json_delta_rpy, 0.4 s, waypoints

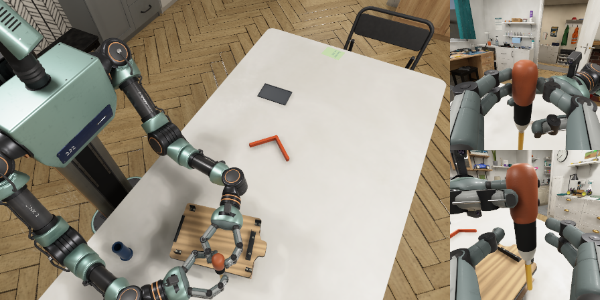R 685 -125 240, 60 80 -2, 80 -60 2, 55, tips 0 -37 145, 12 35 146, -12 36 146. L 685 -114 288, 33 -94 4, -95 -33 0, 28, tips 0 22 144, 12 -23 146, -12 -23 146. Base. Camera 833 -250 1088, -32 46 -83, 86 51 -5

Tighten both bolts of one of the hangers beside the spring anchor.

{"right": {"position": {"x": -0.2, "y": -0.1, "z": 0.2}, "thumb": {"thumb_x": 0.0, "thumb_y": -0.3, "thumb_z": 0.0}, "index": {"index_x": 0.0, "index_y": 0.3, "index_z": 0.0}, "middle": {"middle_x": 0.0, "middle_y": 0.8, "middle_z": 0.0}}, "left": {"position": {"x": -0.2, "y": -0.1, "z": 0.6}, "grip": 0.10, "thumb": {"thumb_x": 0.0, "thumb_y": -30.9, "thumb_z": -16.0}, "index": {"index_x": 0.0, "index_y": 26.3, "index_z": -10.2}, "middle": {"middle_x": 0.0, "middle_y": 25.3, "middle_z": -9.8}}}
